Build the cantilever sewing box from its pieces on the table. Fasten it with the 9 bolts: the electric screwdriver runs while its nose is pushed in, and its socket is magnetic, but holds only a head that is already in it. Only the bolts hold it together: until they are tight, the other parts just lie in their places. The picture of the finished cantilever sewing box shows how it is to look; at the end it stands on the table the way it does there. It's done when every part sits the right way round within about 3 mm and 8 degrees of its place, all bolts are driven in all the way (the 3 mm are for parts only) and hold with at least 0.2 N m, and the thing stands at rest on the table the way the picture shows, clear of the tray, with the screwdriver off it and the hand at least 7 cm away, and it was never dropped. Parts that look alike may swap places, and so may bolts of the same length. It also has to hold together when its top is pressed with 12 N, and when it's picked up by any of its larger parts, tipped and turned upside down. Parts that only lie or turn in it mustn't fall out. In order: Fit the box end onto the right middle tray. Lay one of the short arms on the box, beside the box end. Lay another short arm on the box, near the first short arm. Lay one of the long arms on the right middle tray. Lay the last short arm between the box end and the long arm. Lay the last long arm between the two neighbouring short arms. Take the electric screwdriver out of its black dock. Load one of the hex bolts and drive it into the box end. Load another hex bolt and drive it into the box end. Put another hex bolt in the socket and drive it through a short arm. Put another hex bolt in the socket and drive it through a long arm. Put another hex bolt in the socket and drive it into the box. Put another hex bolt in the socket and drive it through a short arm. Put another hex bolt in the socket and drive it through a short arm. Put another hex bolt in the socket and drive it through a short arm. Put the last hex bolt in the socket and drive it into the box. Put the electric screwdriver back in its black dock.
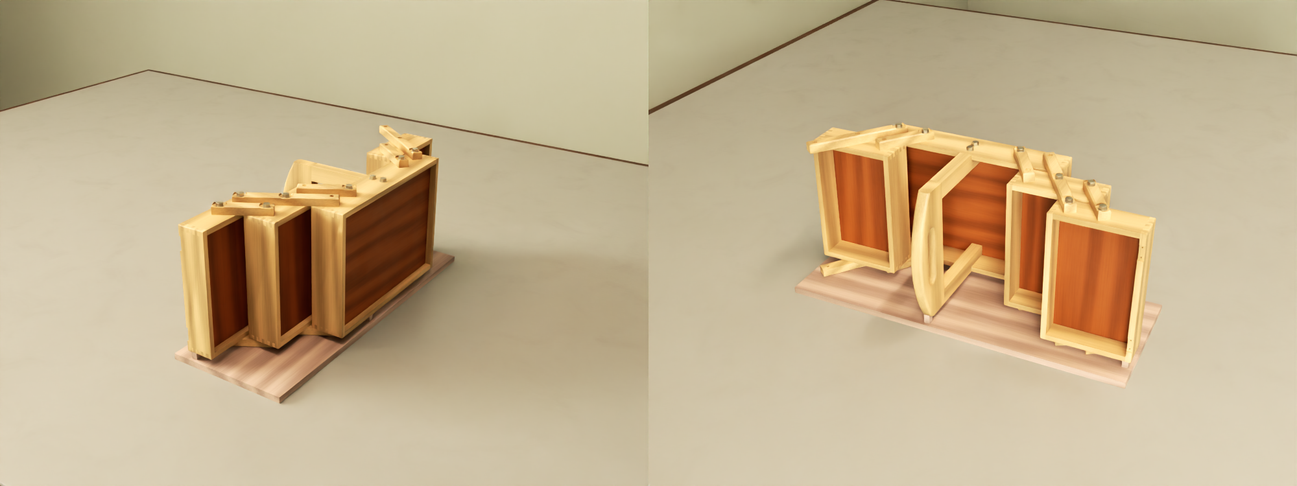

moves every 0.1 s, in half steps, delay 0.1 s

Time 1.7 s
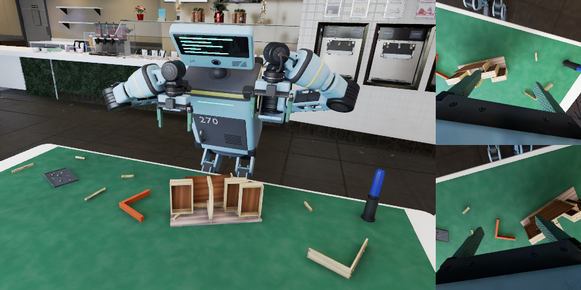C523 R456593508500600500595500470110e393572537 L542574486500600500595500470110e608555501

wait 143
B501503500
B503509500
B505516500
B506523500
B508529500
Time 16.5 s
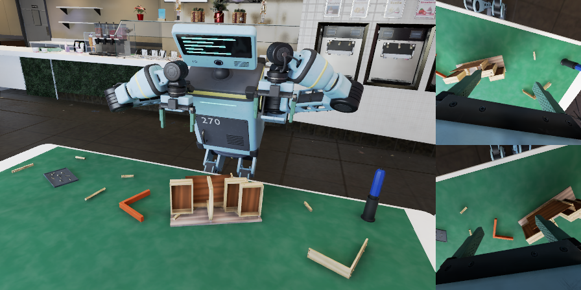C523 R461593504500600500595500470110e398572533 L547574482501600500595499470110e614555497

B509532500
B510532500
B509531500
B508527500
B506522500
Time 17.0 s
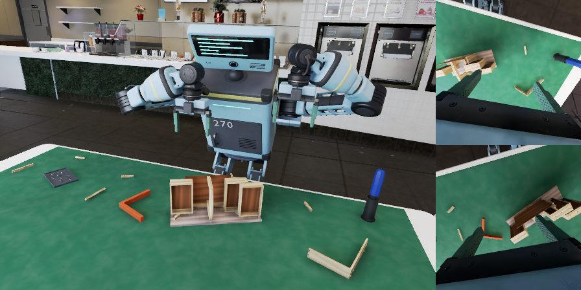C523 R476593494500600500595500470110e413572523 L562574472500600500595500470110e628555488

B505516500
B502508500
hold
hold
hold
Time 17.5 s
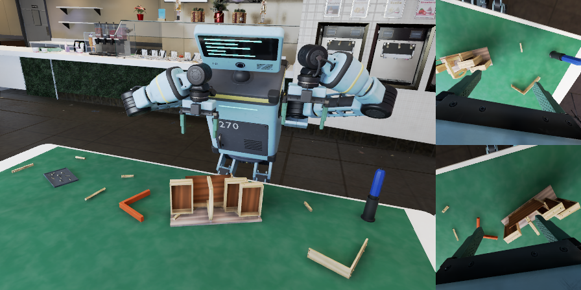C523 R479593492500600500595500470110e416572521 L565574470500600500595500470110e632555485

hold
hold
hold
hold
hold
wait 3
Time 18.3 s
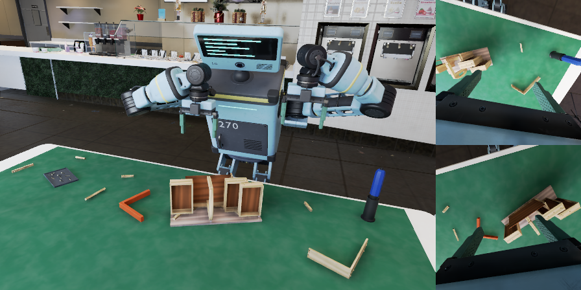C523 R479593492500600500595500470110e416572521 L565574470500600500595500470110e632555485

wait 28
R503500502501502498500
R508502506503502495500
R512502511506504492500e495498504
R515502513507506490500
R520502516508508486500e491496506
R526502523511512484500e490496508 Le500500500
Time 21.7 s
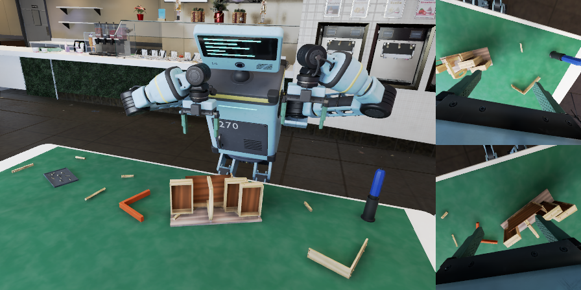C523 R483594495508600505594494466110e415572522 L565574470500600500595500470110e632556485

R528498527514514483500e490496508
R533494530516516480500e489494509
R535496534520518478500e488500511
R539486535523520474500e486496512
R543486540528524473500e484498513
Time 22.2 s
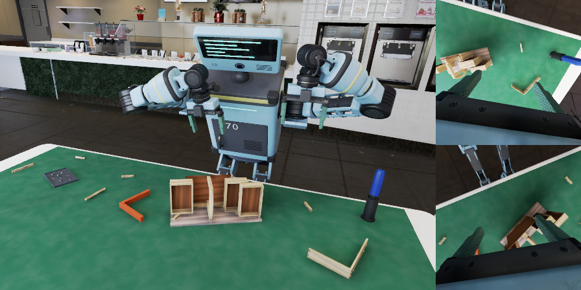C523 R491592502526595517586485451110e412571524 L565574470500600500595500470110e632554485

R544480542534528472500e484498513
R545468544538530473500e483496515 Le500498500
R546456542544534472500e483494517
R547450538549536471500e482494519
R546446532555540470500e479500520 Le498506499
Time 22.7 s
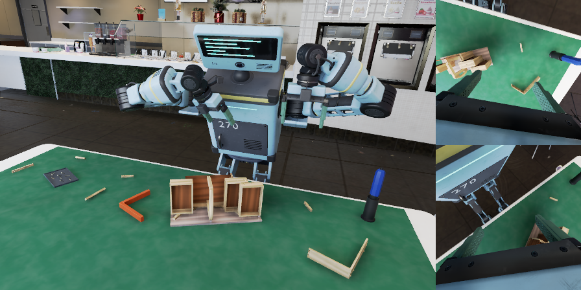C523 R503584514556575535564488424110e408569528 L565574470500600500595500470110e632554486

R544434524559542471500e479498520
R540424513565544472500e480498522
R534412497568546472500e478492524 Le502494501
R527416482571546471500e477496526
R518420464574546471500e478502524
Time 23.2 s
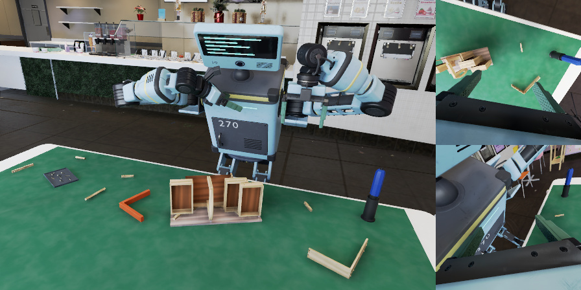C523 R514565517586533538529528409110e402568534 L565575470500600500595500470110e632555485

R508416447575548472500
R496424432577548470500e478498528
R486432419577548470500
R472444407577548470500
R456458399578550469500e478498531
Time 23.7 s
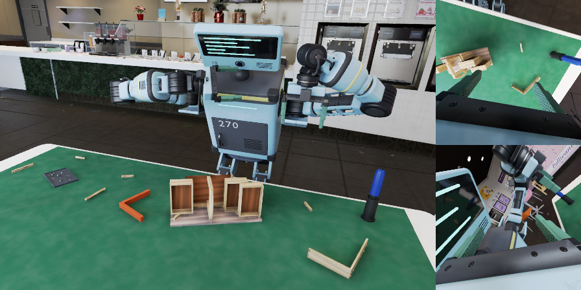C523 R514544500600492503508580441110e397567541 L565574470500600500595500470110e632554485

R442472394576550468500
R432488394576550468500
R420508398577550466500
R410524406577550466500
R403540415576548468500e484494533
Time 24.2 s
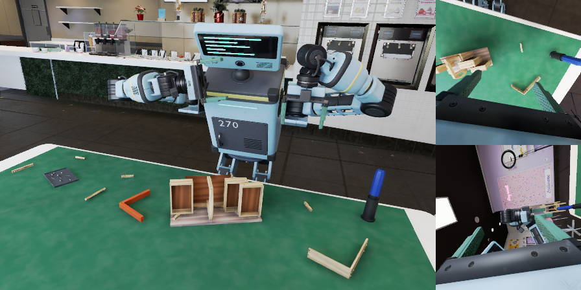C523 R496541472583482447524597504110e392566550 L565574470500600500595500470110e632554485

R399554427573548468500e485496531
R396570442573550468500
R394580460572550467500
R397590480571550469500
R402596497568550472500
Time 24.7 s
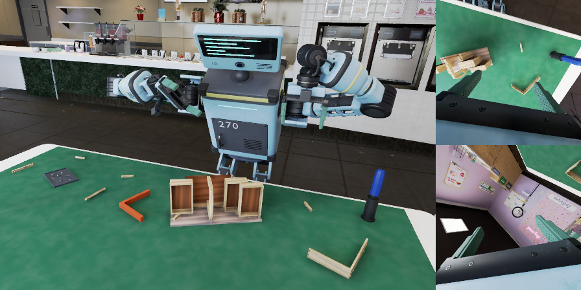C523 R468559456548511413562565543110e388566559 L565574470500600500595500470110e632555485

R408598514565548472500
R413596530563546473500e491496530
R420594544562546477500
R430588556560544481500
R439582567557542481500
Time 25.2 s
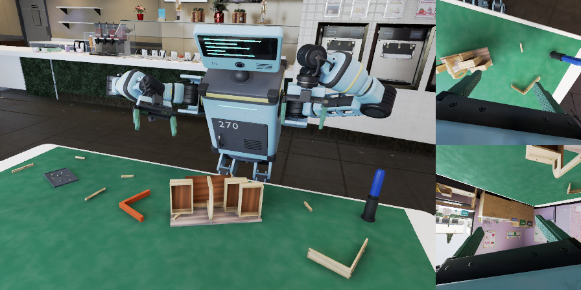C523 R443587465515560422593517531110e385566567 L565574470500600500595500470110e632555485

R446574574555540484500
R453566577551536487500
R461556580548534490500
R466548581547530492500
R472538578542528493500
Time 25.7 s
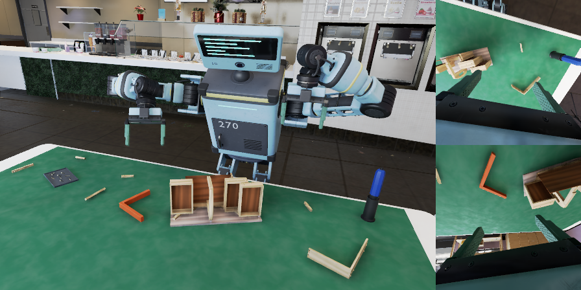C523 R431603484503587451600498503110e384567573 L565574470500600500595500470110e632555485

R477532574538526495500e497496518
R482526571537522496500
R486518566533518498500
R488514560528516498500
R489510551526514498500
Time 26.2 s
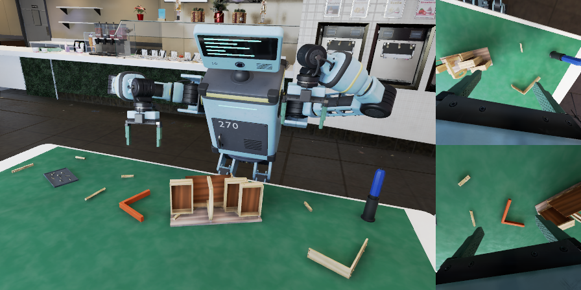C523 R426610504500598482598496480110e383567578 L565574470500600500595500470110e632555485

R491506545522512500500
R492504536517510500500
R495502528513506499500
R496502519510504500500
R499502512507502500500
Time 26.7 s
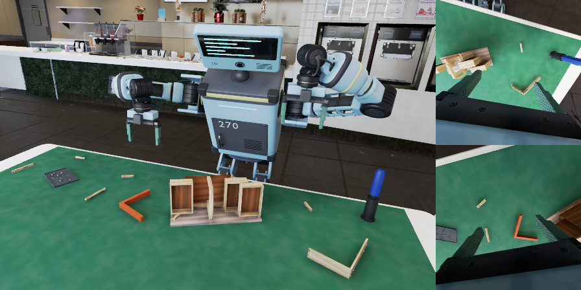C523 R424611514500600498596500471110e382568580 L565574470500600500595500470110e632555485

hold
R500500500
hold
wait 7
L501504496500498500497
L504516483500492500500e508498506
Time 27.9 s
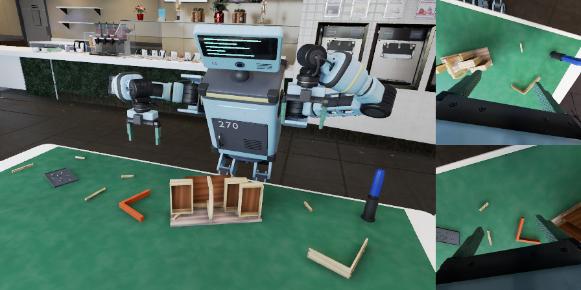C523 R424611515500600500596500471110e383568579 L565574470500600500595500470110e632555485

L510532465500484500492
L514546444500474500500e511514505
Re499500502 L516560431500466500493
L520564426500464500500e507528497
Re500494503 L520566426497464500492
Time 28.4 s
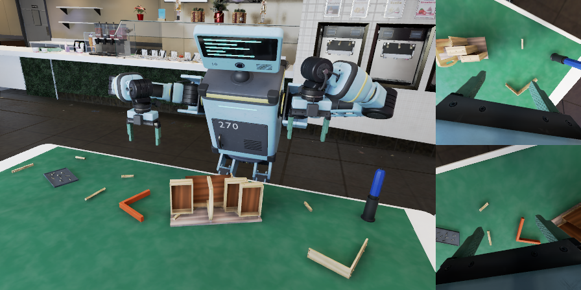C523 R424611515500600500596500471110e382568579 L568585457500600500600500491092e634558486

L520572426500462500500
L518564425497462500492
L517568424498464499500
L515566425498464499493
L515564425499464502500
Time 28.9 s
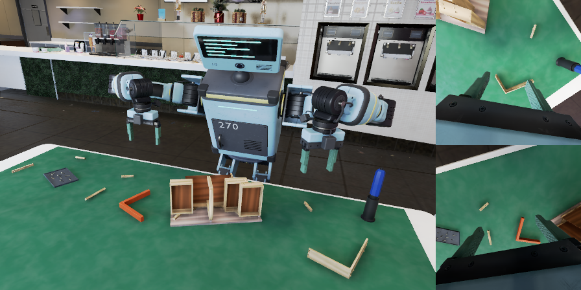C523 R424611515500600500596500471110e383567579 L574604437501600501597499526070e632567483

L517564427499464502492e480516484
L516564428498464499500
L516562428498464499493
L515564430497466500500
L516564428497466500493
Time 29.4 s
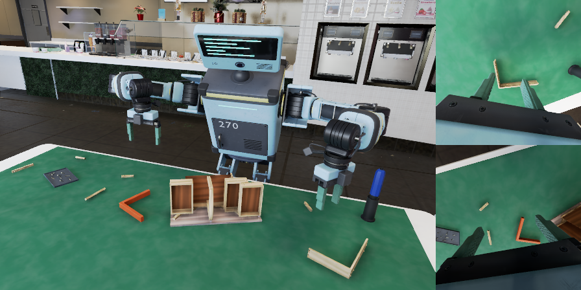C523 R424612515500600500596500471110e383567580 L578622417501600501583499556054e624572477

L516562428500466500500
L513554436500470500497
L508540454497478500500
L505524472497486500500
hold
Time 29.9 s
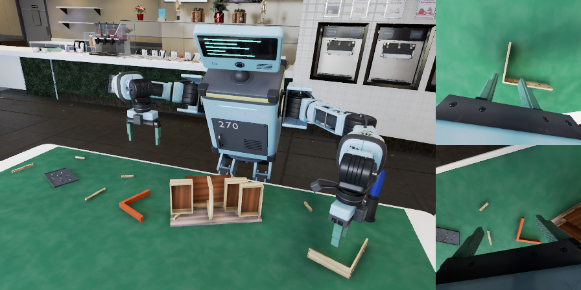C523 R423612515500600500596500471110e383567580 L582636402500600501565499576044e613578472

hold
hold
L498500499
hold
hold
hold
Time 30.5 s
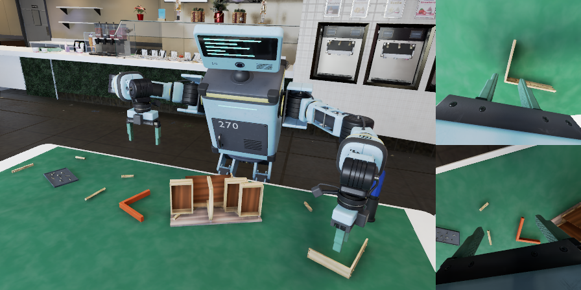C523 R424612515500600500596500471110e383567580 L582636401500600500564500576044e612578472

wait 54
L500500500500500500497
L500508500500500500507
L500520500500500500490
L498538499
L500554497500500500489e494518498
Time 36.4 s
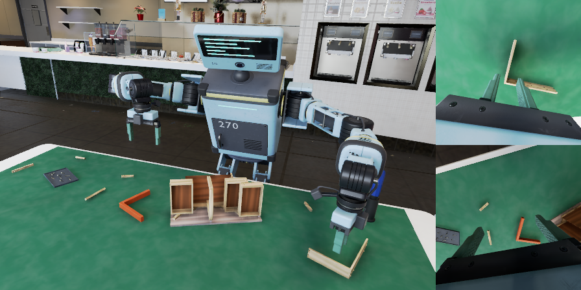C523 R424611515500600500596500471110e383567580 L582640401500600500564500576031e612580472

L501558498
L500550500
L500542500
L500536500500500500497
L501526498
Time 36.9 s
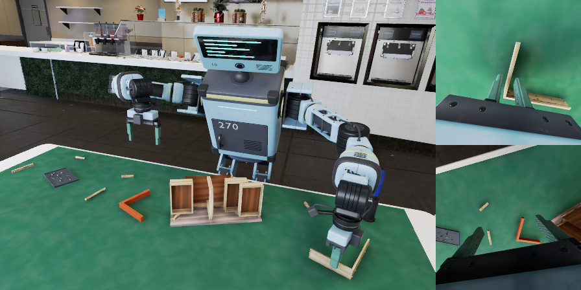C523 R424611515500600500596500471110e383567579 L582654401500600500564500576022e610586471

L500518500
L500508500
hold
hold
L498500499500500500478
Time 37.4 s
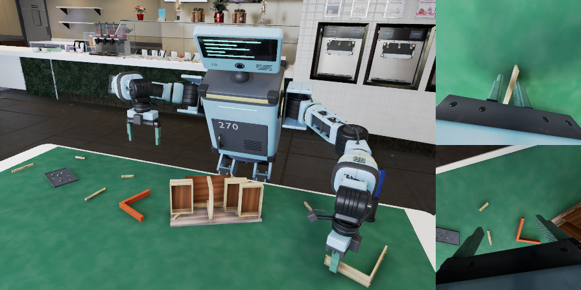C523 R424612515500600500596500471110e383567579 L582656401500600500564500576022e609587471

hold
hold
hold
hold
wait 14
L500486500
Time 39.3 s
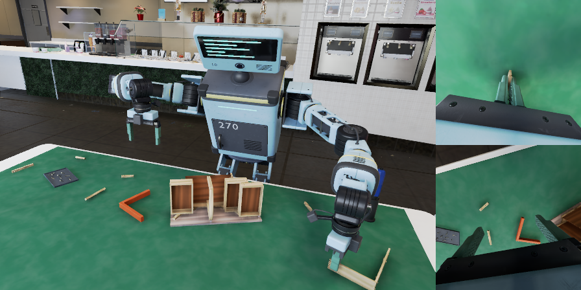C523 R424612515500600500596500471110e383567579 L582656400500600500564500576004e609587471

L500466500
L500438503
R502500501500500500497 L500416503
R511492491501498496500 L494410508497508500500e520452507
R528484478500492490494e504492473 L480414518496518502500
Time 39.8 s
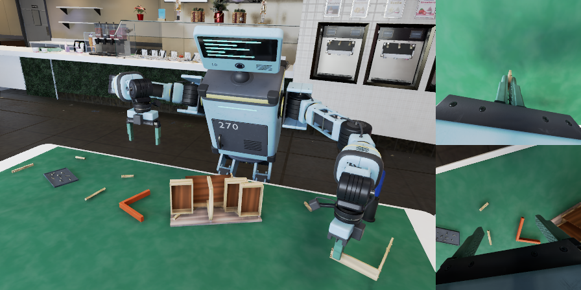C523 R424611515500600501596500471107e383567579 L582641401500600499565500576004e613579472

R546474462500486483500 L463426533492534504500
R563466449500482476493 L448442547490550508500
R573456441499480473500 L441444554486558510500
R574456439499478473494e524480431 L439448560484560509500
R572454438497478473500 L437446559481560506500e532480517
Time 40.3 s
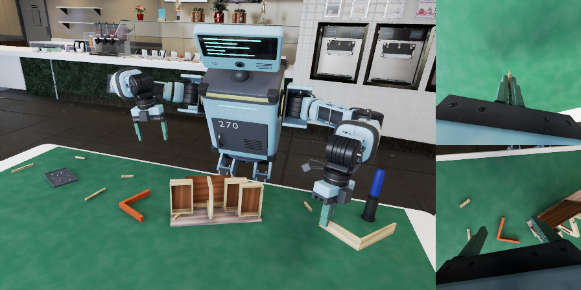C523 R439602502519598502597481485088e387563562 L570623412492599490589511543004e624573477

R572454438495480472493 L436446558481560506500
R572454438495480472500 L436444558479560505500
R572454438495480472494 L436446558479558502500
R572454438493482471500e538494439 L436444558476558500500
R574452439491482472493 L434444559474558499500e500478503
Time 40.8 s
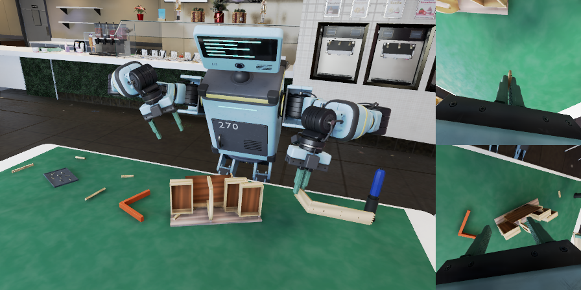C523 R459590485543590505590456505075e396561544 L552608428480596479598517487004e628569480

R573450441491482472500 L436446560473556496500
R572450438489482470494 L436444558472556498500
R569458439491484472500 L438450557472556495500
R572450438488484472493 L437442559470554494500
R573450441488484472500 L437444559469552493500e475466494
